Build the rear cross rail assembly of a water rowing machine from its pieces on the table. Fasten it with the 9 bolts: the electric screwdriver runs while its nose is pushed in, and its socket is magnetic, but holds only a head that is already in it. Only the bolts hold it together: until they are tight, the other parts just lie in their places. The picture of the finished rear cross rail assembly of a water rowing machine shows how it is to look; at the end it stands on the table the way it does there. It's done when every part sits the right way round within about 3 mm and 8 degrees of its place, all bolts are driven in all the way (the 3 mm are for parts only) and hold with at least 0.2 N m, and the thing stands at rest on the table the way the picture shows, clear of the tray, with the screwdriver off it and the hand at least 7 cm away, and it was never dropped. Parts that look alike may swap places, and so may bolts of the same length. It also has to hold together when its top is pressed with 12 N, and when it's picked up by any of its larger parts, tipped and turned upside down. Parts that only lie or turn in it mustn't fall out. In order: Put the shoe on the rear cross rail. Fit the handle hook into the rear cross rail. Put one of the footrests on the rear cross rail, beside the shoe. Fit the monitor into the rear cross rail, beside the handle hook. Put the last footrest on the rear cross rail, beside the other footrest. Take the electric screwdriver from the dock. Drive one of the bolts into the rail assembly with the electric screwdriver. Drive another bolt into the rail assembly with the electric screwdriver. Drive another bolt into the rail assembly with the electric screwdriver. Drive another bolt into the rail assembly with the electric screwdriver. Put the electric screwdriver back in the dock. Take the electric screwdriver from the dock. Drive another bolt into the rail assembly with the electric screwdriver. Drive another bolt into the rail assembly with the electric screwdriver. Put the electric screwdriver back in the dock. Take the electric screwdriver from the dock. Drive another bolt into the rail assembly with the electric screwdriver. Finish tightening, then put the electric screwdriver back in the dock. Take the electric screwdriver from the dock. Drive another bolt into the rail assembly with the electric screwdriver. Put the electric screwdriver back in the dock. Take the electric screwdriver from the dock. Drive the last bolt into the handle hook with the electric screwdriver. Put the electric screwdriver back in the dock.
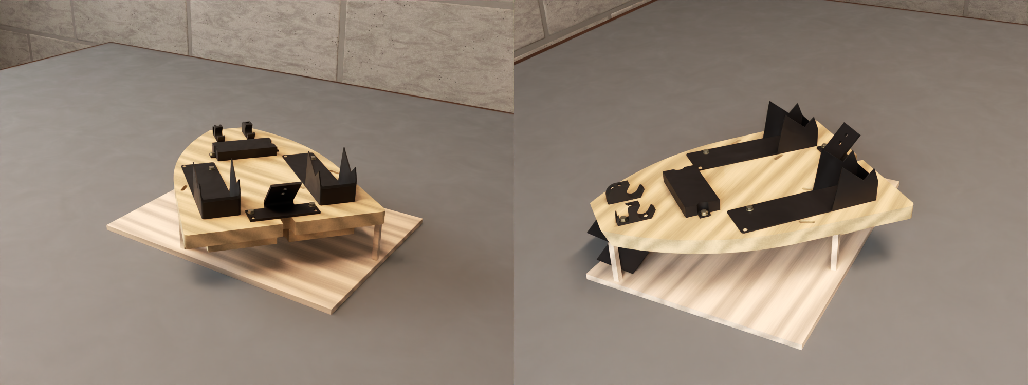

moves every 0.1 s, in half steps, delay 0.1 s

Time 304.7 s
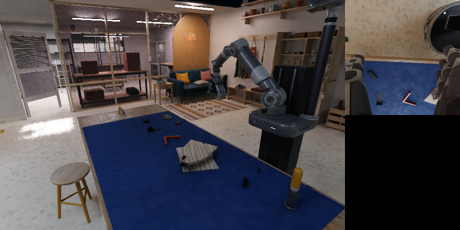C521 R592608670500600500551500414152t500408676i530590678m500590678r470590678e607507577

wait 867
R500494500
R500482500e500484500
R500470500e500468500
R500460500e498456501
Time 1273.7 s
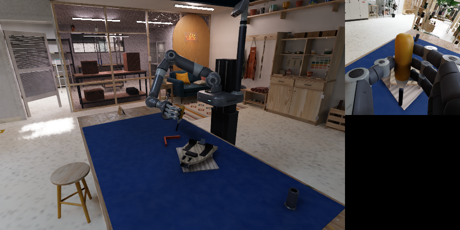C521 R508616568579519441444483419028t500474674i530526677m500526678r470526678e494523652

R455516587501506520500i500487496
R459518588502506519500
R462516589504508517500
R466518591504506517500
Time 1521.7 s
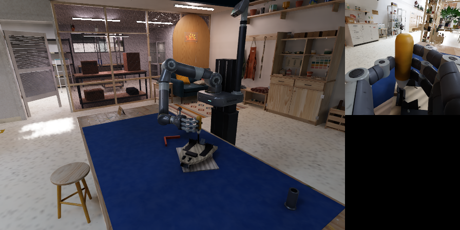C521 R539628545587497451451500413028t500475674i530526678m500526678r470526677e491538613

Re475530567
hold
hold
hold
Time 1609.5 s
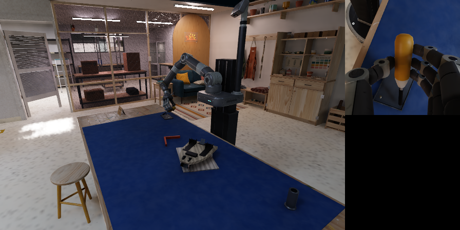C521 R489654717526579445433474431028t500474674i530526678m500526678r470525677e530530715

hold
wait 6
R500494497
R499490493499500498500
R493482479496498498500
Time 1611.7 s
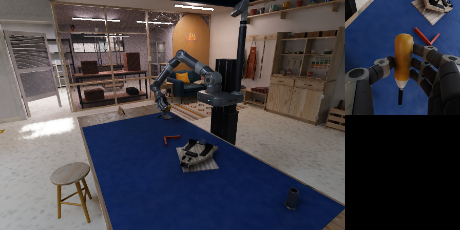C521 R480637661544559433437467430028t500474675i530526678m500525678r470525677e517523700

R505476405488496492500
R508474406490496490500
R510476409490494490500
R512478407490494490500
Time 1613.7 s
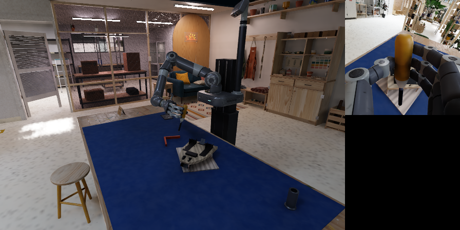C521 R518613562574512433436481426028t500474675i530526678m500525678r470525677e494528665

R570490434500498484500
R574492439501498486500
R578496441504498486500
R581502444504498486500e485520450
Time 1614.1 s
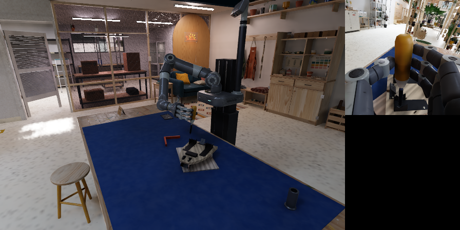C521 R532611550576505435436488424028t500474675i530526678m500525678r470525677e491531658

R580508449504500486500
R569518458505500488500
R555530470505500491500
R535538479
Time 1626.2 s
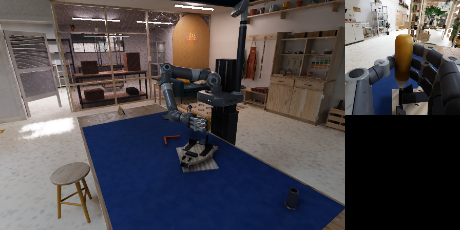C521 R553624536577499436436500423028t500474675i530525677m500525678r470525677e484548642

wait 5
Ri500488496
hold
hold
R498500501499500498500
R497500503
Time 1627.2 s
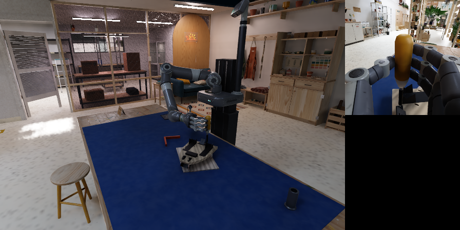C521 R553624536577498436436500423028t500474675i530526677m500525678r470525677e484549642

R497502503
R498504501
R500504500499500498500
R502502499
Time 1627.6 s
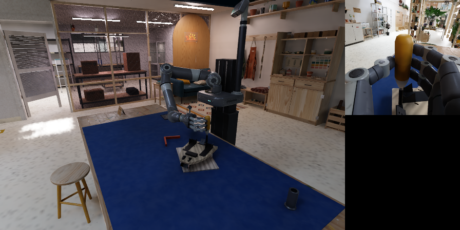C521 R552625537577498436436500423028t500474675i530526677m500525678r470525677e484550642

R502502499
R502502499
hold
Rt500523490
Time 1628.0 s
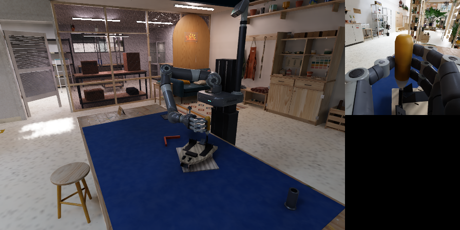C521 R553626536577497436436500423028t500474675i530526677m500525678r470525677e483551642

hold
hold
Ri500487496
hold
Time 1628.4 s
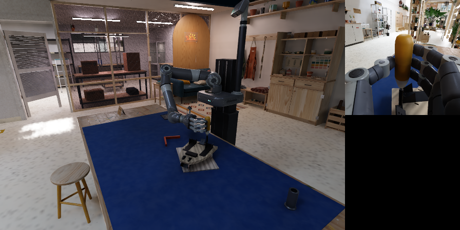C521 R553626536577497436436500423028t500475674i530526677m500526678r470526677e483551642

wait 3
R500502500
R498504501
R498506501m500488496
R498508501t500522491
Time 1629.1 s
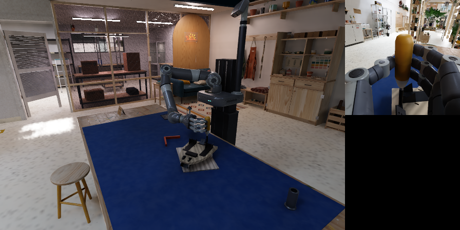C521 R553626536577497436436500423028t500475674i530526678m500526678r470526677e483552642

hold
R500506500
R500506500
R500506500
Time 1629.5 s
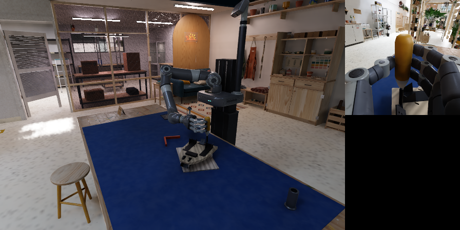C521 R553626536577496436436499423028t500475674i530526678m500526678r470526677e483552642

R500508500
hold
hold
hold
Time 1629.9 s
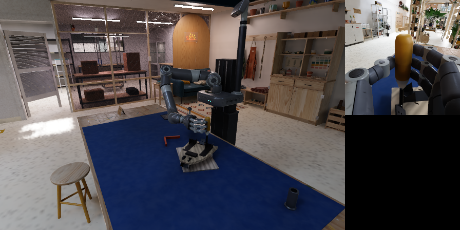C521 R553627536577497436436499423028t500475674i530526678m500526678r470526677e483552641

R500508500
hold
Rr500488497
R498508501
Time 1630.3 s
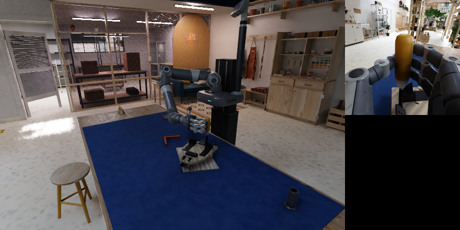C521 R553627536577497436436499423028t500475674i530526678m500526678r470526677e483552641

hold
hold
Re497526528
hold
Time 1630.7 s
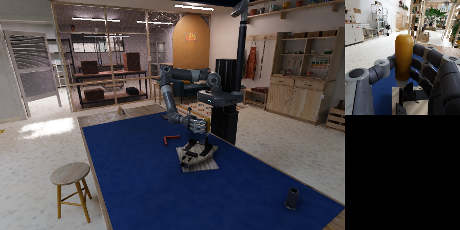C521 R553627536577497437436500423028t500475674i530526678m500526678r470526677e483555644

hold
hold
hold
R500504500
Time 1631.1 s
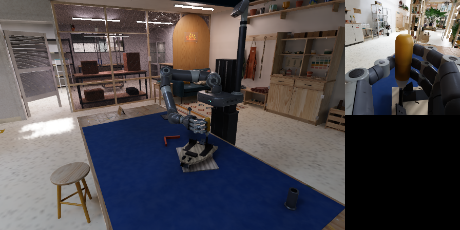C521 R553627536577497436436500423028t500475674i530526678m500526678r470526678e483556645

R500506500
R500508500
hold
hold
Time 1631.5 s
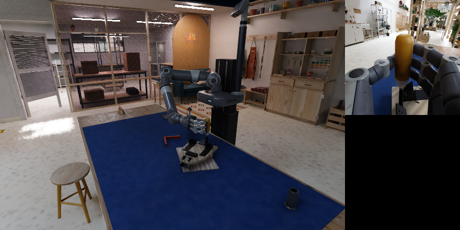C521 R553628537577497436436500423028t500475674i530526678m500526678r470526678e483556645

R499508498
hold
R500508500
hold
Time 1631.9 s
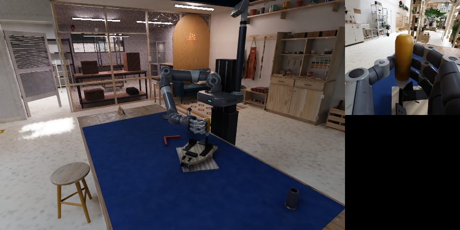C521 R553628536577497436436500423028t500475674i530526678m500526678r470526678e483557645

hold
R500508500
hold
hold
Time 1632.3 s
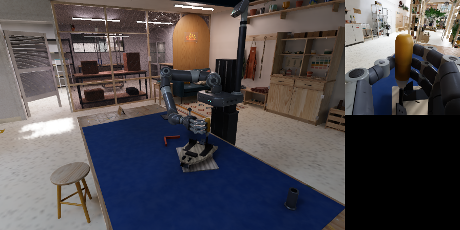C521 R553628536577497436436500423028t500475674i530526678m500526678r470526678e483557645

R497508500
hold
R500508500
R500508500
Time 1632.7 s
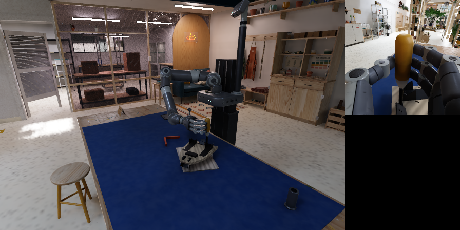C521 R553628536577496436436500423028t500475674i530526678m500526678r470526678e483557645

hold
hold
R500510500
hold
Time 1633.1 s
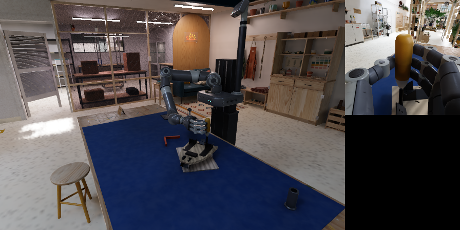C521 R553629536577496436436500423028t500475674i530526678m500526678r470526677e483557645

hold
hold
hold
hold
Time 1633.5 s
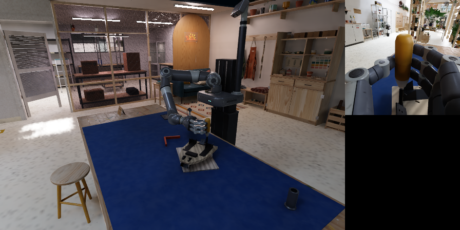C521 R553629536577496436436500423028t500475674i530526678m500526678r470526677e483557645

hold
hold
hold
hold
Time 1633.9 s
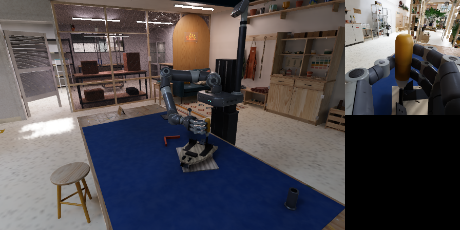C521 R553629536577497436436500423028t500475674i530526678m500526678r470526678e483557645

R498510501
hold
hold
hold
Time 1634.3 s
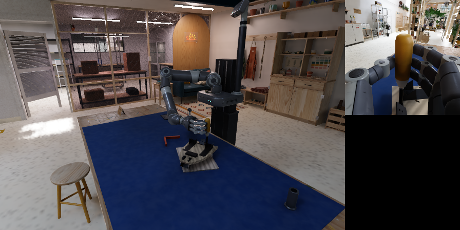C521 R553629537577496436436500423028t500475674i530526678m500526678r470526678e483557645

hold
hold
Re500550550
hold
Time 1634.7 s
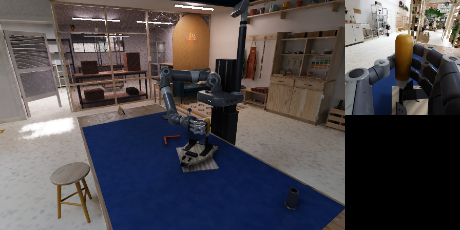C521 R553629536577497437437500423028t500475674i530526678m500526678r470526677e483562649

R496508501
Rt500520492i500484494m500486495r500485495
R499508498501502502500
Ri500485495r500486496
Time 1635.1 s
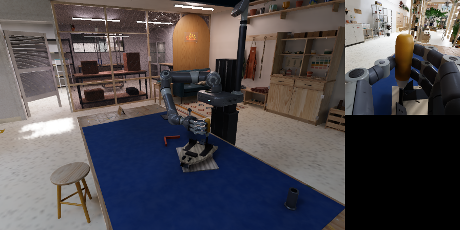C521 R553629536577497437437500423028t500475674i530527678m500526678r470526678e483563650

Rm500487496r500487496
hold
hold
R500510500
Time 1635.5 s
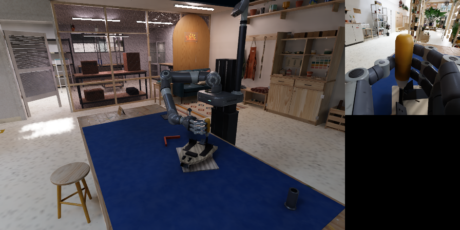C521 R553629536577497436436500423028t500475674i530526678m500526678r470526678e483563651

hold
hold
hold
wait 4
Rt500521492e502516512
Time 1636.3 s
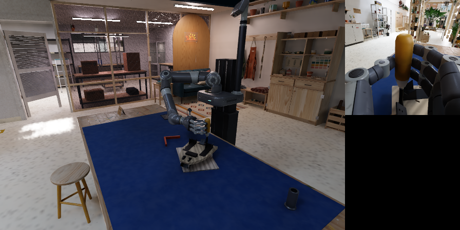C521 R553629536577497436436500423028t500475674i530526678m500526678r470526678e483563651

hold
Rt500522491i500487496m500488496
R497508500
hold
